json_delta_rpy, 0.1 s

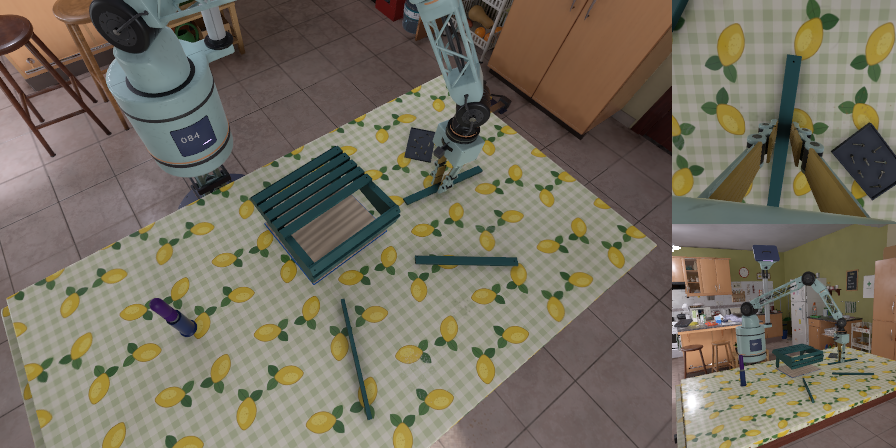R 669 603 29, 0 0 -100, -99 15 0, 25. Base. Camera 1074 -116 1050, -40 29 -87, 58 82 0

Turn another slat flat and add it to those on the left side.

{"arm": {"position": {"x": -0.1, "y": 0.1, "z": 6.9}, "grip": 0.00}}
